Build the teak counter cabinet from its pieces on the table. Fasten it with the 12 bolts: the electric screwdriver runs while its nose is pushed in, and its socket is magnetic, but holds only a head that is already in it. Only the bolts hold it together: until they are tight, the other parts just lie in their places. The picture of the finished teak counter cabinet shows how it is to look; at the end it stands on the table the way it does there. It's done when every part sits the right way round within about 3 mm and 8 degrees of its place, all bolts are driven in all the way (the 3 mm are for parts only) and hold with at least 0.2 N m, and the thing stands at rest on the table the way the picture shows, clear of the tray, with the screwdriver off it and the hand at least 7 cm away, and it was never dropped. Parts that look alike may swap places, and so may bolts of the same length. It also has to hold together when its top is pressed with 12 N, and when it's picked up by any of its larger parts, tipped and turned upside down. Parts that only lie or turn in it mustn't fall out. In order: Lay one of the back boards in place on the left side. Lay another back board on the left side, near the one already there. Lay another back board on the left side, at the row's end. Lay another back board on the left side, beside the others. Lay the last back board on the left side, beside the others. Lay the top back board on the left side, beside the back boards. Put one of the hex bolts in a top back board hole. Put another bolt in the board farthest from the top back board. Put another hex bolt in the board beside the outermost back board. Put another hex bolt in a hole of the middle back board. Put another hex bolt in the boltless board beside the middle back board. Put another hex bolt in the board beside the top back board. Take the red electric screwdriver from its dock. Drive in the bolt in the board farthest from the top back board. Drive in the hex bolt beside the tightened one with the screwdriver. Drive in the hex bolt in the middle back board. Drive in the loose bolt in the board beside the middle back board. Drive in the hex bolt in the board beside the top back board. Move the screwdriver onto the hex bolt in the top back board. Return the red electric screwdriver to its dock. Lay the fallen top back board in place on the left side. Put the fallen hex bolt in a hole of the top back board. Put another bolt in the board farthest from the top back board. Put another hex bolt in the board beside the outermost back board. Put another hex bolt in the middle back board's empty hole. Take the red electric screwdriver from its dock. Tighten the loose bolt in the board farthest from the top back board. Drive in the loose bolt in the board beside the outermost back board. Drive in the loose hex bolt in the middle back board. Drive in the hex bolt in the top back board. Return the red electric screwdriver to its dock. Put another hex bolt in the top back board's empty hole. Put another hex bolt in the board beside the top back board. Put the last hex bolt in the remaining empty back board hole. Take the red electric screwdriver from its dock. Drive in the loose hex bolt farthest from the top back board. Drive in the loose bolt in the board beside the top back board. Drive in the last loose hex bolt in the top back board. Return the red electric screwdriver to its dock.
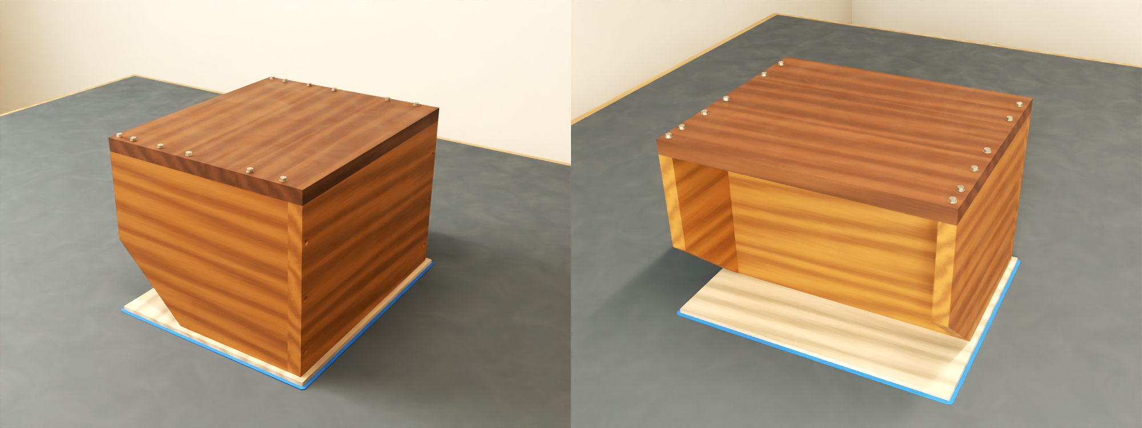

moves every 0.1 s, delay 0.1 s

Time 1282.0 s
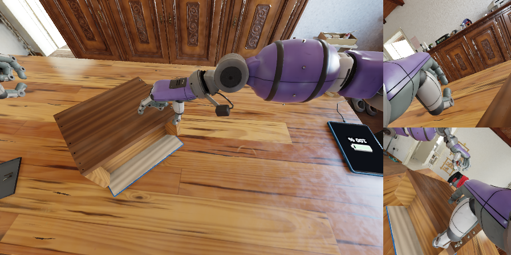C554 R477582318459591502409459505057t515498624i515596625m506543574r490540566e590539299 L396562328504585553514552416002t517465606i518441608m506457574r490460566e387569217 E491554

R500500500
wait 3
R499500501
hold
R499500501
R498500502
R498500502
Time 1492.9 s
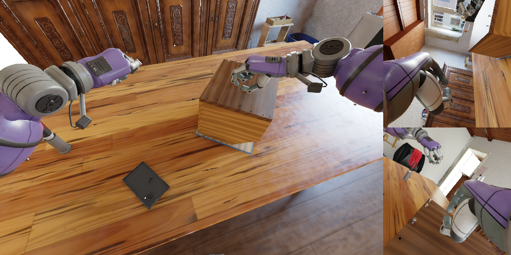C553 R538578350454587517417451526001t518535607i518559608m506543574r490540566e612541272 L452564348496562578421546460002t517465606i518441608m506456574r490460566e391570248 E497552

L459498497492482482500e499508482
L461498496492483482500
L462499495492484483500
L464499495492485483500
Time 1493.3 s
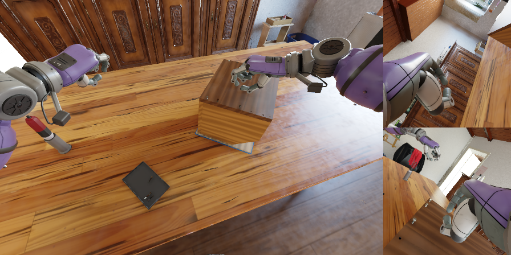C553 R538578350454587517417451526001t518535607i518559608m506543574r490540566e612541272 L434564346495573569448557436002t517465606i518441608m506456574r490460566e389572239 E497552

L464499493492485482500
L463498492492485482500
L464498490492485482500
L469499490492487484500
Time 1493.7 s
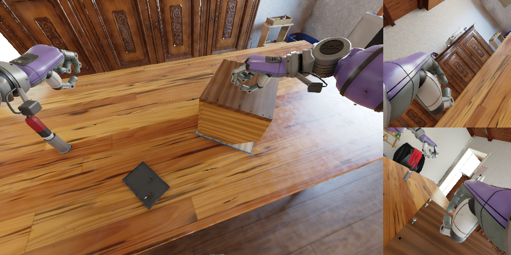C553 R538578350454587517417451526001t518535607i518559608m506543574r490540566e612541272 L418563343502581559481558421002t517465606i518441608m506456574r490460566e388572233 E497552

L478500493494491488500
L487500497497495493500
L495500499
L499500500499499500500
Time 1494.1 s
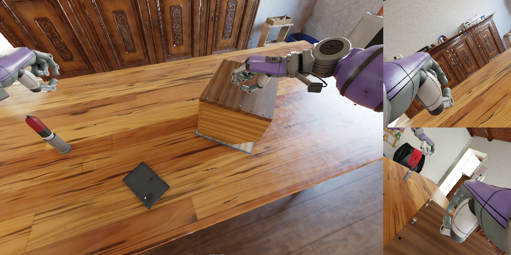C553 R538578350454587517417451526001t518535607i518559608m506543574r490540566e612541272 L408563339511584553503552415002t517465606i518441608m506456574r490460566e388573230 E497552

hold
hold
hold
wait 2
R500495500
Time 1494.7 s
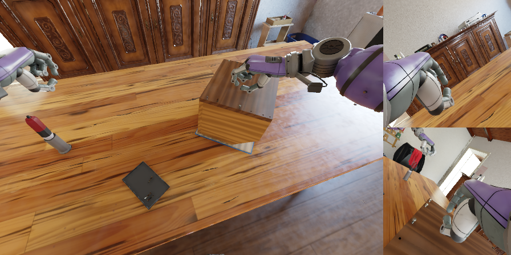C553 R538578350454587517417451526001t518535607i518559608m506543574r490540566e612541272 L408563339510585552504552415002t517465606i518441608m506456574r490460566e388572231 E497552

R500488500
R500478500
R500470499
R500466499e502484500
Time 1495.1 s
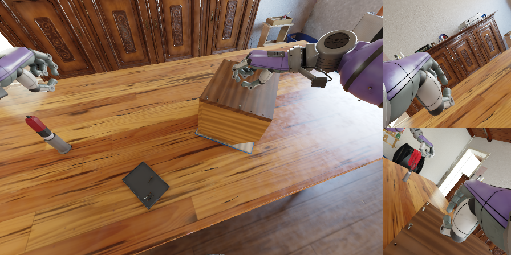C553 R538573350454587517417451526001t518535607i518559608m506543574r490540566e612540272 L408563339510585552504552415002t517465606i518441608m506456574r490460566e388572231 E497552

R500469500
R500477501
R500486500
R500493500
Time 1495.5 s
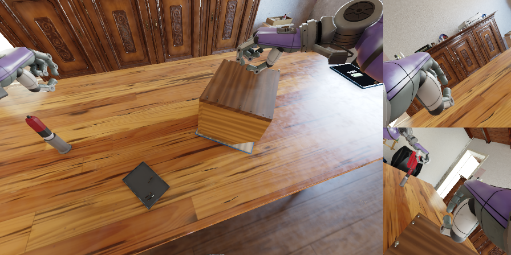C553 R538560349454587517417451526001t518535607i518559608m506543574r490540566e613534272 L408563339510585552504552415002t517465606i518441608m506456574r490460566e388572231 E497552

hold
R500500500
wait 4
R500502500499501499500
R500504499498502499500
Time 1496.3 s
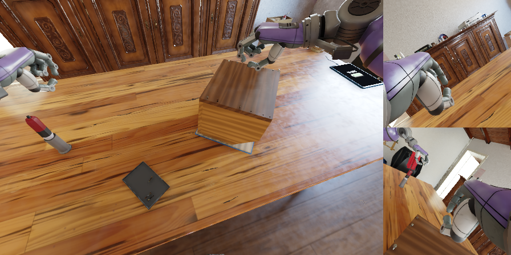C553 R538558349454587517417451526001t518535607i518559608m506543574r490540566e613534272 L408563339510585552504552415002t517465606i518441608m506456574r490460566e388572231 E497552

R500506497497502500500e501507498
R500509496496503499500e501513497
R501512497496505499500e502514496
R503512497496507499500e502515494
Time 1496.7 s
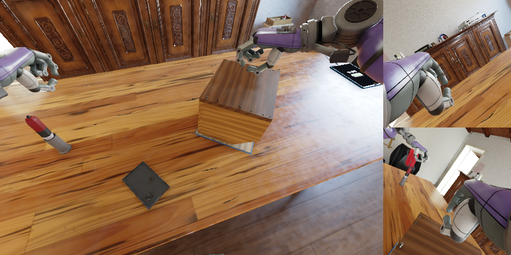C553 R538561348456589514417454532001t518535607i518559608m506543574r490540566e613536272 L408563339510585552504552415002t517465606i518441608m506456574r490460566e388572231 E497552

R505513496495508499500e503517492
R507513497495510499500e503517490
R509515498494512499500e503519488
R513512499495514499500e504519486
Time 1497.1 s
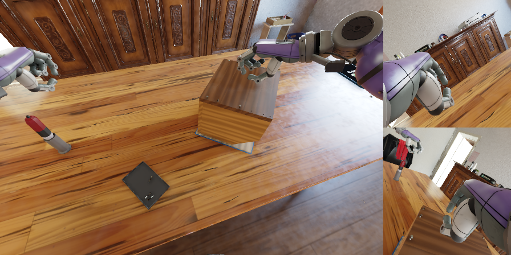C553 R540567347460590514422458547001t518535607i518559608m506543574r490540566e614543268 L408563339510585552504552415002t517465606i518441608m506456574r490460566e388572231 E497552

R517512499496516499500e505519483
R520509500497518499500e505517481
R524506501498519500500e505516480
R527505502499520500500e505514479
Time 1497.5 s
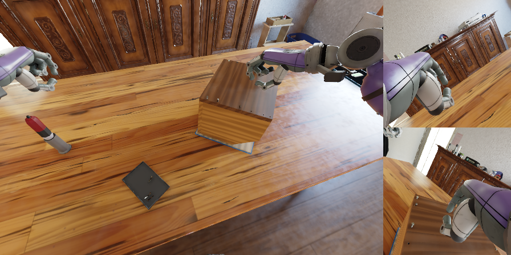C553 R548572347464592518436462567001t518535607i518559608m506543574r490540566e616551261 L408563339510585552504552415002t517465606i518441608m506456574r490460566e388572231 E497552

R529502502500521500500e505512478
R531498501502520501500e505509478
R531496500503519501500e505507478
R531493500503519500500e504505479
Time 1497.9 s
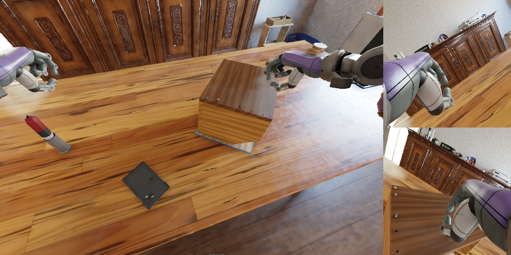C553 R562572348470591529460460583001t518535607i518559608m506543574r490540566e618556251 L408563339510585552504552415002t517465606i518441608m506456574r490460566e388572231 E497552

R530491499504518500500e504504481
R528491498505516501500
R524490498505514501500
R521488498505512500500
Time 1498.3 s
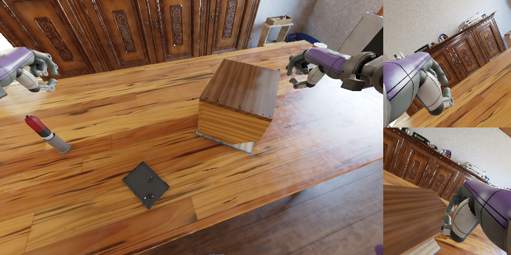C553 R575568348478588542483454587001t518535607i518559608m506543574r490540566e620558243 L408563339510585552504552415002t517465606i518441608m506456574r490460566e388572231 E497552

R517490498504510500500e501501490
R513492498504508500500
R509494498503505499500e501499494
R505497499
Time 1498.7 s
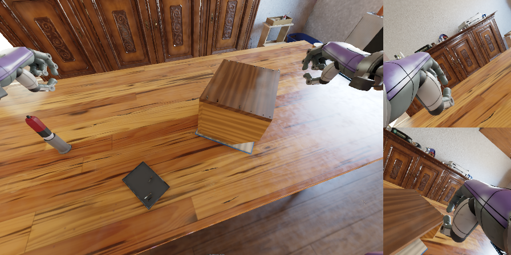C553 R582563347485585550495449586001t518535607i518559608m506543574r490540566e621558237 L408563339510585552504552415002t517465606i518441608m506456574r490460566e388572231 E497552

R502498500500501500500
hold
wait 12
Lt500501502i500499502m500500501
Lt500508510i498490511m499499510
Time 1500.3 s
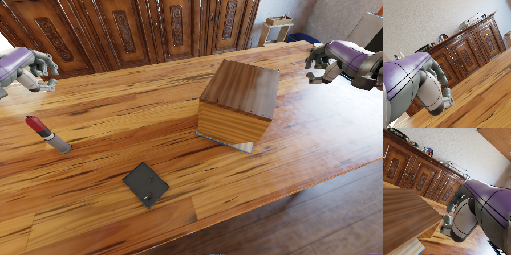C553 R583563347485585550496449586001t518535607i518559608m506543574r490540566e621558237 L408563339510585552504552415002t517465606i518440608m506456574r490460566e388572231 E497552

Lt500523517i500473517m498488532
Lt501538515i504461513m498459547
Lt499534507i504468504m500446538
Lt498524500i505485499m502451517
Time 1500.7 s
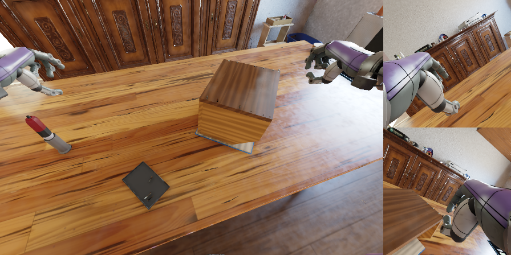C553 R583563347485585550496449586001t518535607i518559608m506543574r490540566e621558237 L408563339510585552504552415061t518495625i519406626m504433618r490460566e388572231 E497552

Li504493498m502473502
Lt498505499i503496499m501488499
Lm500496500
hold
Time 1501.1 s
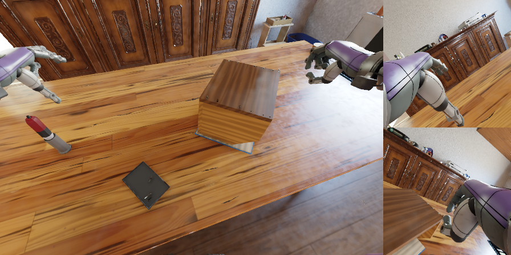C553 R583563347485585550496449586001t518535607i518559608m506543574r490540566e621558237 L408563339510585552504552415096t515512623i524394624m506394625r490460566e388572231 E497552

B501501504
B502506516
B504513533
B506520549
L497501500 B507524559
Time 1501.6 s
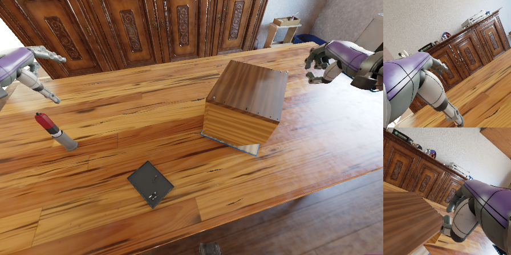C553 R583563347485585550496448586001t518535607i518559608m506543574r490540566e620558237 L408563339510585552504552415096t515512623i524394624m506394625r490460566e387572231 E497552

B507523559
B507521554
R501500499 B505516540
B503509523
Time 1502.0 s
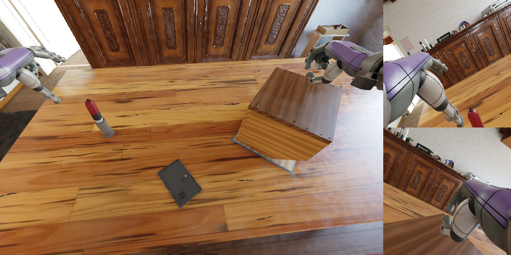C553 R583563347485585550496449586001t518535607i518559608m506543574r490540566e622558237 L408563339510585552504552415096t515512623i524394624m506394625r490460566e388572230 E497552

hold
hold
hold
hold
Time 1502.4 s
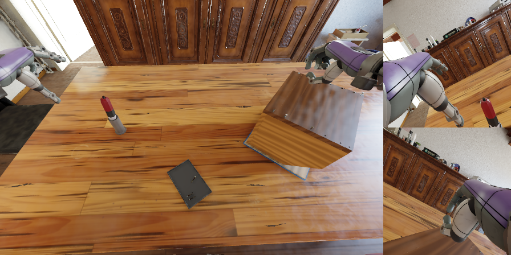C553 R583563347485585550496449586001t518535607i518559608m506543574r490540566e621558237 L408563339510585552504552415096t515512623i524394624m506394625r490460566e388572230 E497552

hold
hold
hold
hold
hold
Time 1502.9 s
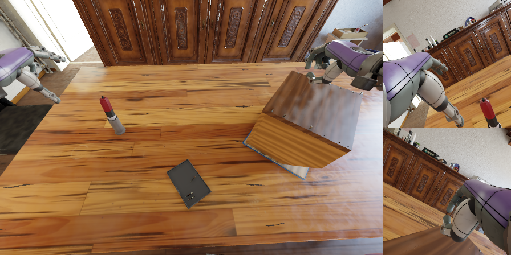C553 R583563347485585550496449586001t518535607i518559608m506543574r490540566e621558237 L408563339510585552504552415096t515512623i524394624m506394625r490460566e388572230 E497552

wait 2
E504499
E523493
E555483
E588473
E609466
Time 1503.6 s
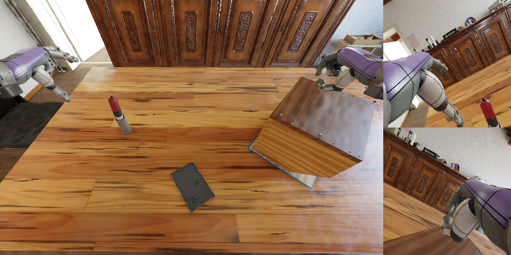C551 R593563339489585552504449586001t518535607i518559608m506543574r490540566e621558226 L418564346515585551497552414096t515512623i524394624m506394625r490460566e388573240 E502550

E612465
E596469
E563480
hold
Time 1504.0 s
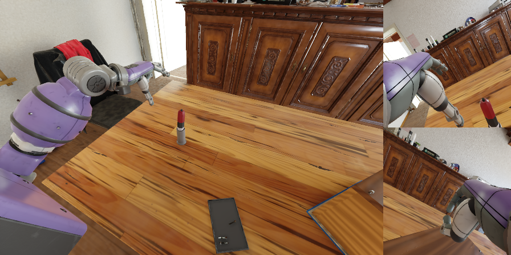C543 R632567285514585551542449575001t518535607i518559608m506543574r490540566e607562171 L479567370536585539459552425096t515512623i524394624m506394625r490460566e405576288 E529542

hold
hold
hold
hold
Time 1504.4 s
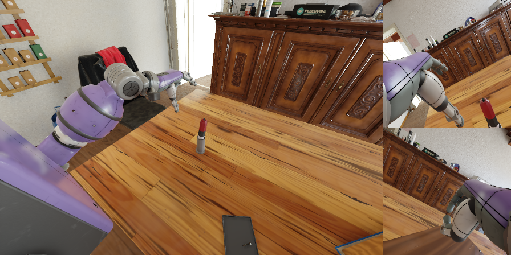C541 R638567270519585549550449570001t518535607i518559608m506543574r490540566e600562159 L494567371540585535451552430096t515512623i524394624m506394625r490460566e412577298 E535540

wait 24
Li500502501
L499503502498501500500t500495501i500510501m500506500
L498507505495503500500t500489501i500515501m500512500
L497516510490505499500t500489501i500513500m500512500
L495526514483507498500t500488500i500511500m500512500
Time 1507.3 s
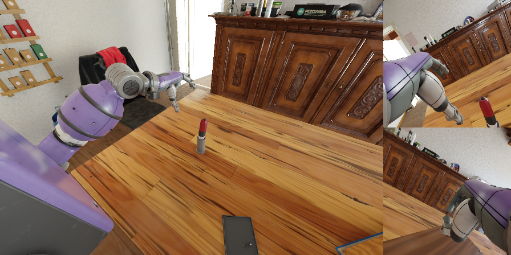C541 R638567270519585549550449570001t518535607i518559608m506543574r490540566e600562159 L494569372540586531449549429090t515507624i524404626m506400625r490460566e412576298 E535540

L496532515479507497500t500488500i500505500m500512500
L499534515479506496500t500489500i500505500m500510500
L503537513479504496500t500495500i500504500m500505500
L505540511478503496500t500499500i500501500m500501500
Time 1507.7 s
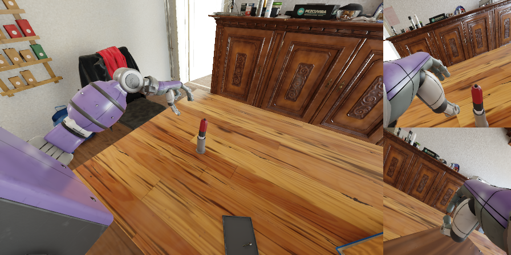C541 R638567270519585549550449570001t518535607i518559608m506543574r490540566e600562159 L493582377546589501443530423062t515492624i524414625m506415625r490460566e415573303 E535540

L508542509477502495500t500499500i500501500m500501500r500500499
L511542508478501494500i500501500
L510535506483500495500
L507524503488499497500t500499500m500501500r500500499
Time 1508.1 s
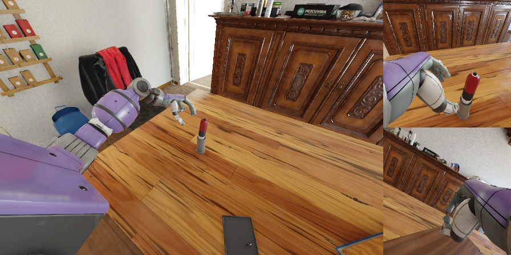C541 R638567270519585549550449570001t518535607i518559608m506543574r490540566e600562159 L497600380552580470441508419058t515490624i524416625m506417625r490460565e427577309 E535540

L503511502494499499500i500501500r500500501
hold
L500501500
hold
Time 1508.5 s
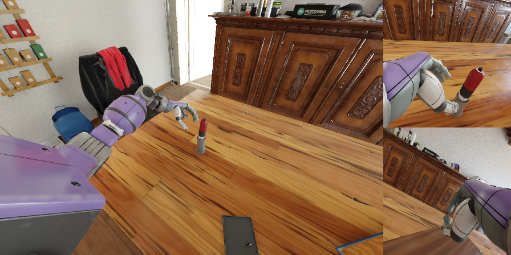C541 R638567270519585549550449570001t518535607i518559608m506543574r490540566e600562159 L499606381555574461442500419056t515489624i524418625m506418625r490460565e433578311 E535540

hold
hold
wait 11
L503501499
L507503498
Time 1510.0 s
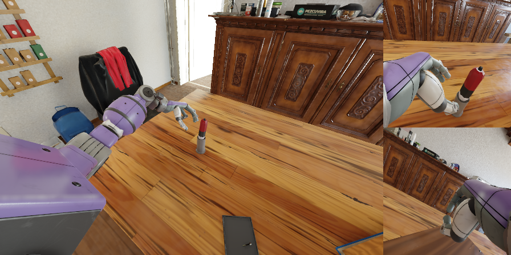C541 R638567270519585549550449570001t518535607i518559608m506543574r490540566e600562159 L499606380555574461442500419056t515489624i524418625m506418625r490460566e433578311 E535540

L512506494
L518508491
L521508488
L521507487
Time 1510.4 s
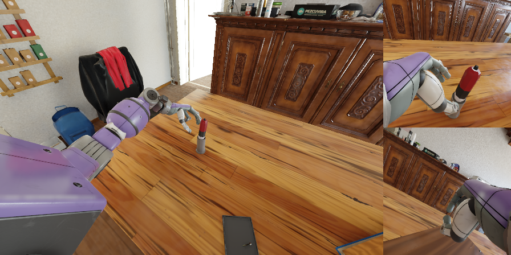C541 R638567270519585549550449570001t518535607i518559608m506543574r490540566e600562159 L504609378555574461442500419056t515489624i524418625m506418625r490460566e434580310 E535540

L519505488
L518504488
L515503490
L512502491
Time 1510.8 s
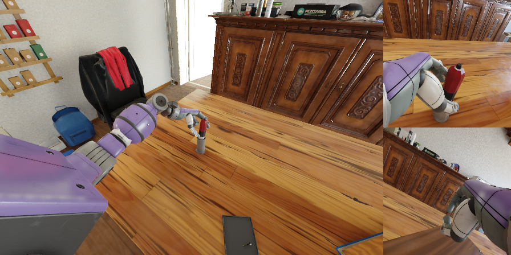C541 R638567270519585549550449570001t518535607i518559608m506543574r490540566e600562159 L513611373555574461442500418056t515489624i524418625m506418625r490460566e436583308 E535540

L508500493
L504500496
L502500499
hold
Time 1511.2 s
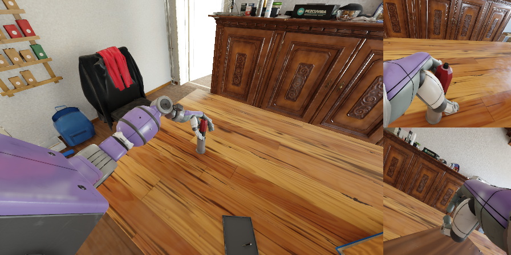C541 R638567270519585549550449570001t518535607i518559608m506543574r490540566e600562159 L516611370555574461442500418056t515489624i524418625m506418625r490460566e436585307 E535540

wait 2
Lr501500501
hold
Lt500495500i500505500m500505500r500500501
hold
Lt500495500i500505500m500505500
